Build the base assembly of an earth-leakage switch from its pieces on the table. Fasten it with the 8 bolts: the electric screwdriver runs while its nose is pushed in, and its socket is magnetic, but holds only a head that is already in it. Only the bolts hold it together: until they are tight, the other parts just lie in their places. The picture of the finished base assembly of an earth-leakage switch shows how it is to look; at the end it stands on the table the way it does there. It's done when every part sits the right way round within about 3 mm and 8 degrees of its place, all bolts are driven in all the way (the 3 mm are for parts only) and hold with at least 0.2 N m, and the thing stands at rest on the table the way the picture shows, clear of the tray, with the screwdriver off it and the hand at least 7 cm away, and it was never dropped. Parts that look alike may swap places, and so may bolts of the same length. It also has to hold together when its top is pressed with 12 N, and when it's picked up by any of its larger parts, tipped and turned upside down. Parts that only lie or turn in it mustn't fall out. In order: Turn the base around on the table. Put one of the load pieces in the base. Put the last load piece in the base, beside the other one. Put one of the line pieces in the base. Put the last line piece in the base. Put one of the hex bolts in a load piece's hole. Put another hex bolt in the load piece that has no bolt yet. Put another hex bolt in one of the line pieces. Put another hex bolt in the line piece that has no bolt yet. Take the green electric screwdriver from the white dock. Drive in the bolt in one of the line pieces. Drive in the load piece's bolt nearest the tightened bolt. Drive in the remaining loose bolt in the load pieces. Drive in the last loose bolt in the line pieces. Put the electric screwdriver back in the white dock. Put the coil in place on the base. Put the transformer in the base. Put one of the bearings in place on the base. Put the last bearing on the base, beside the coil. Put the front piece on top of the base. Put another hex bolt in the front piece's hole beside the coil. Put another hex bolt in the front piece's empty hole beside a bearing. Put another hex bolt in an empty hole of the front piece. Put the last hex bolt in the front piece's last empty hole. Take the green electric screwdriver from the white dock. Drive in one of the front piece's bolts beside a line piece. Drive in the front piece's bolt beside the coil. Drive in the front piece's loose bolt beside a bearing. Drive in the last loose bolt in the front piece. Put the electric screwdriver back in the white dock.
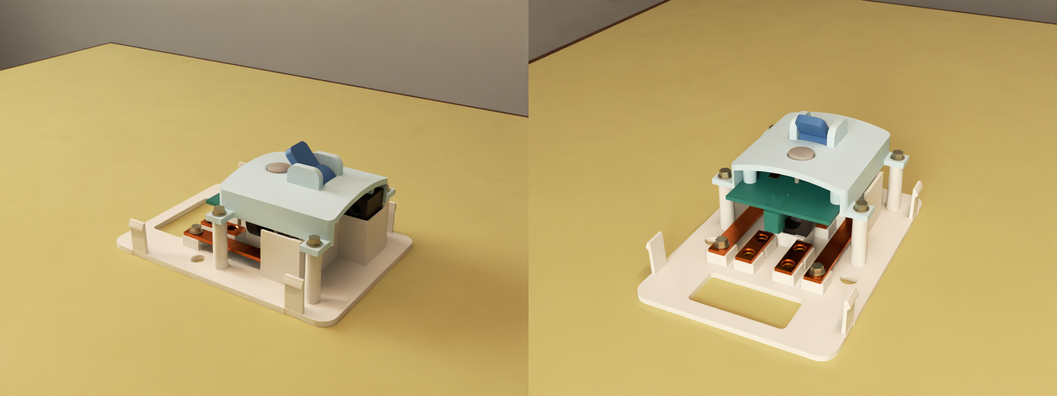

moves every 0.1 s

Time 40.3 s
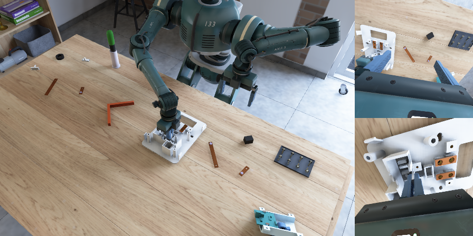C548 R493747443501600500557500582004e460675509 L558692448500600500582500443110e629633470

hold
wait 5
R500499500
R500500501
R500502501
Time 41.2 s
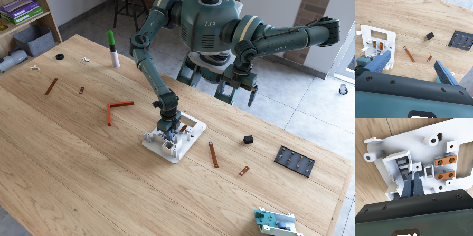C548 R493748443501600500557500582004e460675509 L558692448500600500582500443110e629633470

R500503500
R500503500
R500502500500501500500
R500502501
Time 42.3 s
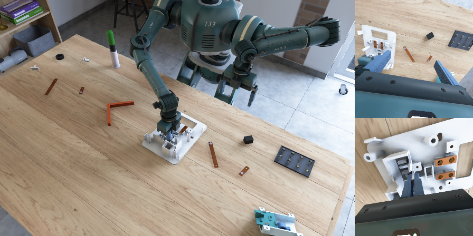C548 R493749443501600499557500582004e460676509 L558692448500600500582500443110e629633470

R500498501500500500515
R500500501500500500514
hold
hold
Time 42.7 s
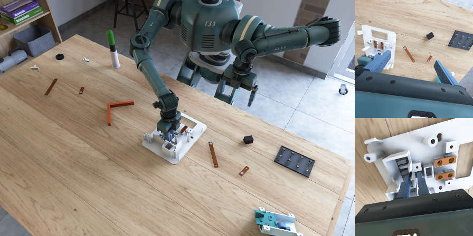C548 R493749443501600499557500582018e460676509 L558692448500600500582500443110e629633470

hold
R500499500
R500498500
R501494500
R501489500
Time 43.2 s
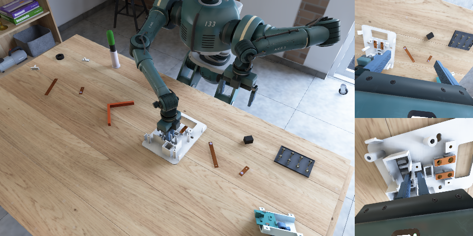C548 R493748443501600499557500582018e460675509 L558692448500600500582500443110e629633470

R500482500
R500476500
R500477500
R500483500
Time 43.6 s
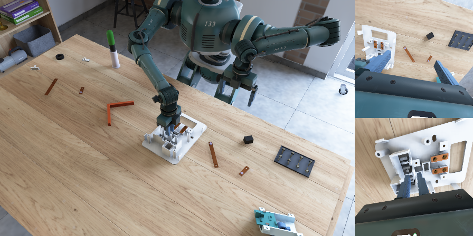C548 R493739443501600499557500582018e459670509 L558692448500600500582500443110e629633470

R500490500
hold
R500499500
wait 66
R499500501
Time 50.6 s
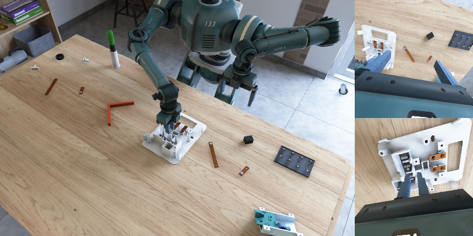C548 R493737443501600499557500582018e458669509 L558692448500600500582500443110e629633470

R498498504500499500500
R494496508
R489492515500498500500
R484489523500497500500
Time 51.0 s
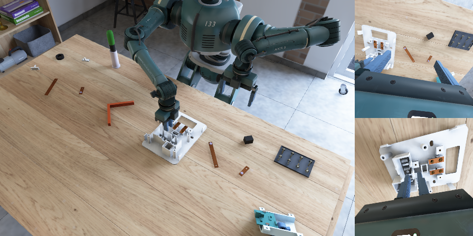C548 R491735447500600499556500583018e453667511 L558692448500600500582500443110e629633470

R478485532500497500500
R475482537500496500500
R473480540501496500500
R472480541501496499500
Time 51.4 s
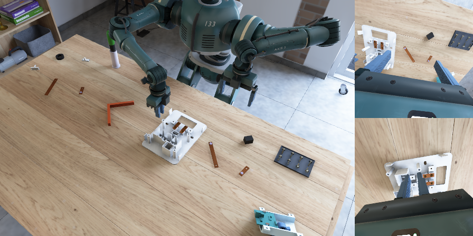C548 R481728462500600499551501586018e437661522 L558692448500600500582500443110e629633470

R471480542501495499500
R471480542501495500500
R472481543501495500500
R472480543501495500500
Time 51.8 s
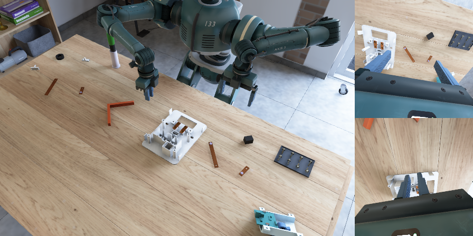C548 R469719479501600499545500589018e422655539 L558692448500600500582500443110e629633470

R471480542501496500500
R471480541501496500500
R472480542501495500500
R472480543501495500500
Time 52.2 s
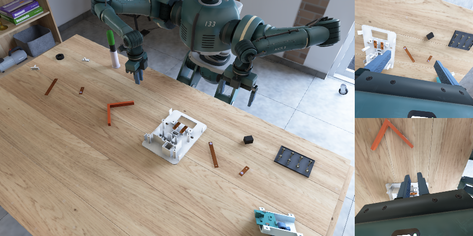C548 R456711497501600499539500592018e413653559 L558692448500600500582500443110e629633470

R472480543501495500500e490496552
R472480543501496500500
R472481543501496500500
R472480542501495501500
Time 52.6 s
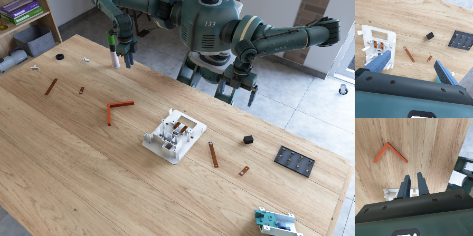C548 R445703515501600499534500594018e410653581 L558692448500600500582500443110e629633470

R472480541501495500500
R473481539500496500500
R477485533501496500500
R482488526501497500500
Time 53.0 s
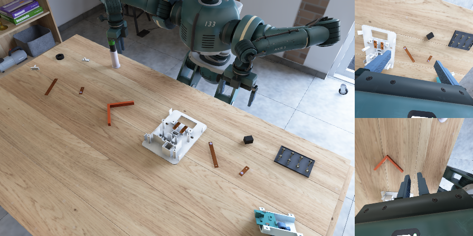C548 R434695531501600499527501596018e411657600 L558692448500600500582500443110e629633470

R487491517501498500500
R492494511
hold
R499500501
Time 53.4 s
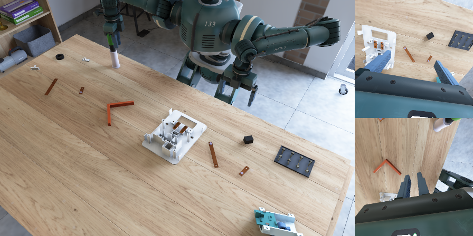C548 R430692536501600499526500597018e412659606 L558692448500600500582500443110e629633470

hold
hold
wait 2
B500502500
B500506500
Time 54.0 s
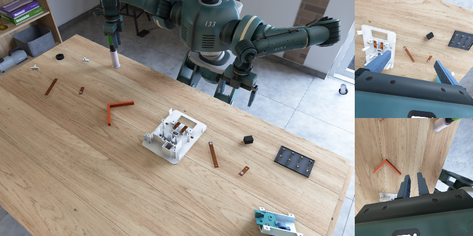C548 R430693535501600500526500597018e413659605 L558692448500600500582500443110e629633470

B500510500
B500514500
B500518500
B500522500
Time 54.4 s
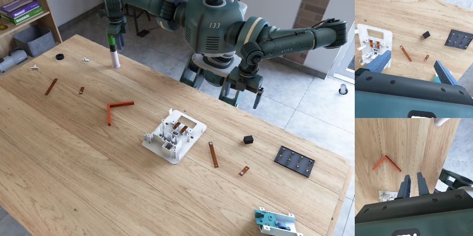C548 R435693532501600500526500597018e417659602 L563692444500600500582500443110e634633466

B500525500
B500527500
B500530500
B500533500
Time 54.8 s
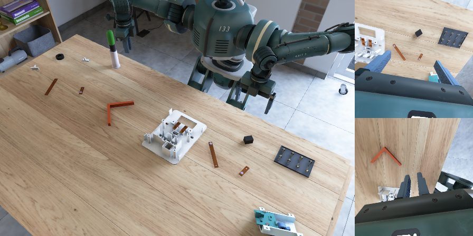C548 R445693525501600500526500597018e427659596 L573692437500600500582500443110e643633460

B501535500
B501536500
B500538500
B500539500
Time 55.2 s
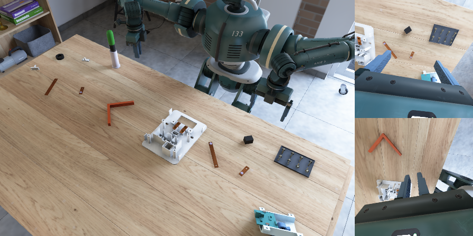C548 R458693516501600500526500597018e439659587 L586692428500600500582500443110e656633451

B500539500
B500539499
B500539499
B500539500
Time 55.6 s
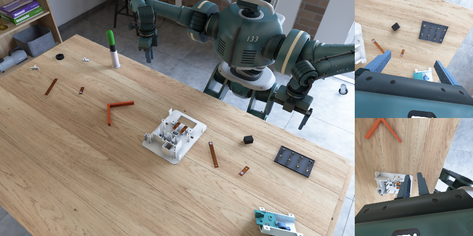C548 R472693507501600500526500597018e453659578 L600692419500600500582500443110e670633442

B500538500
B501536500
B501534500
B500531500
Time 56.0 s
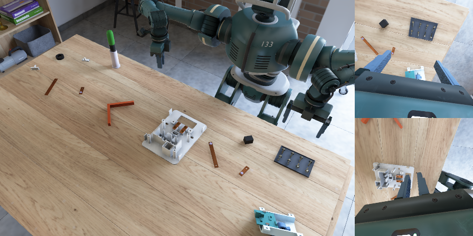C548 R484693498501600500526500597018e466659569 L612692410500600500582500443110e682633433

B500529500
B500526500
B500523500
B500520500
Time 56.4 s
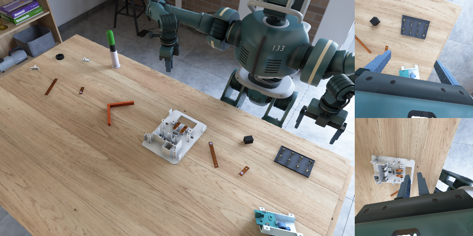C548 R493693492501600500526500597018e475659562 L621692404500600500582500443110e692633426

B500516500
B500512500
B500508500
hold
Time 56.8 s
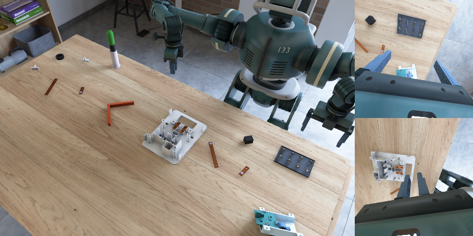C548 R497693489501600500526500597018e479659559 L625692401500600500582500443110e696633423

hold
hold
hold
hold
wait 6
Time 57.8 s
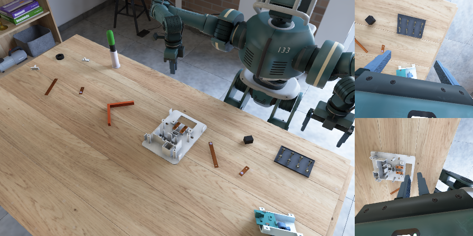C548 R497693489501600500526500597018e480659559 L625692401500600500582500443110e696633423

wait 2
R500500500500500500510
R502501498500499500500
R504503496500498500500
R509506490500497500500
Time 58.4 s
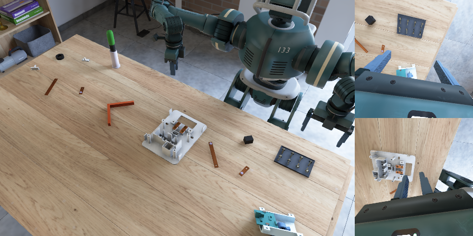C548 R498693489501600500524500597028e479659558 L625692401500600500582500443110e696633423

R514509484500495500500
R521514478500492500500
R527518472500489500500
R530521469500488500500
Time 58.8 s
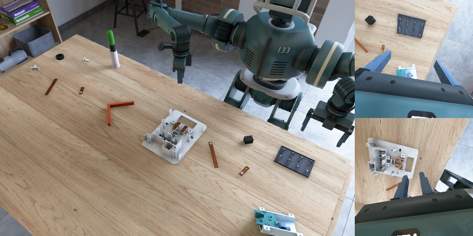C548 R506699480501600500513500599028e477657548 L625692401500600500582500443110e696633423

R531522467499488500500
R531522467499488500500e499495454
R531521467500488500500
R532521466500487500500
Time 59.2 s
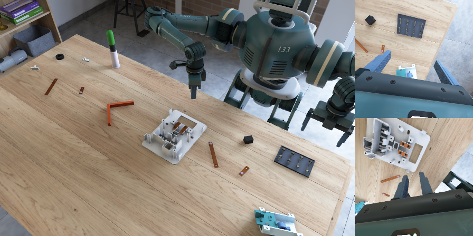C548 R519708466501600501496499600028e477655527 L625692401500600500582500443110e696632423

R532521466499487500500
R531521467499488500500
R531521467499488499500e515504454
R531521467499488499500
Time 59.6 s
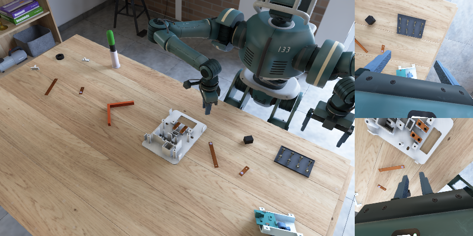C548 R533717452501600501477500597028e482657506 L625692401500600500582500443110e696632423

R531521466499488500500
R531522466500487500500
R531522466500487500500
R531521467499488500500
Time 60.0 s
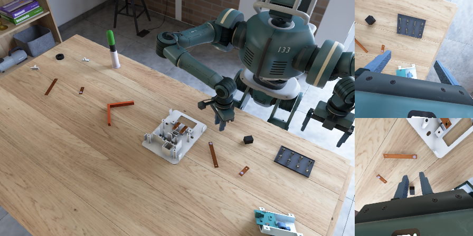C548 R546726438501600501460499592028e492661488 L625692401500600500582500443110e696632423

R531521467499488500500
R531521467499487500500
R531521467499487500500
R530520467499488500500
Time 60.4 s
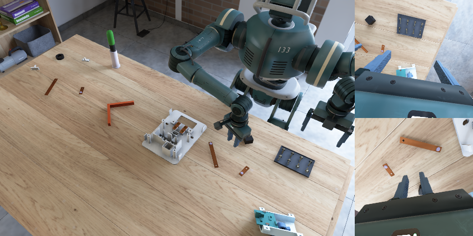C548 R560735424501600501444500583028e505668474 L625692401500600500582500443110e696632423

R529520467499489500500
R526518470499489500500
R521515475500491500500
R514511482500494500500
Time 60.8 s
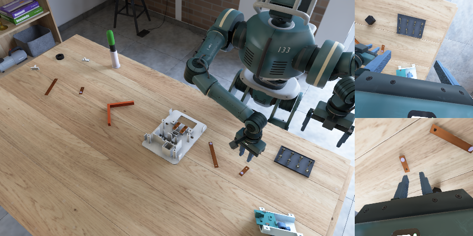C548 R572743412501600501432500573028e520674465 L625692401500600500582500443110e696632423

R509507489499496500500
R504503494
hold
hold
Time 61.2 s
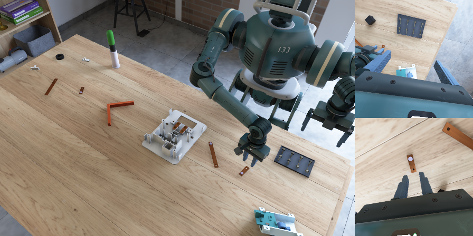C548 R574745409501600500429501570028e524675463 L625692401500600500582500443110e696632423

R500500500
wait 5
R500503500
R500506499500499500500
R500511499
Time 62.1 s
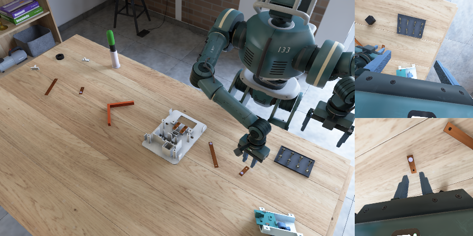C548 R574747409501600500428501570028e525676463 L625692401500600500582500443110e696632423

R499514499
R499515499
R499514499
R500512499
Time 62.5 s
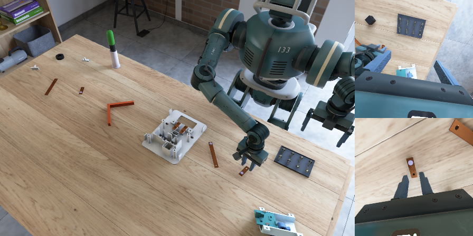C548 R574753409501600500428501570028e526679463 L625692401500600500582500443110e696632423

R500511500
R500508500
R500505500
hold
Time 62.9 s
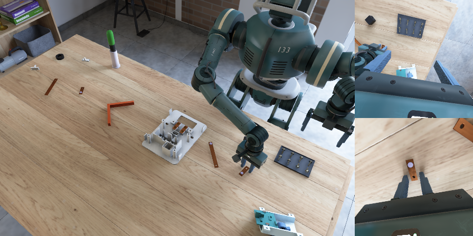C548 R574756409501600500428501570028e526681463 L625692401500600500582500443110e696632423

R500501500
R500501500500500500472
hold
hold
hold
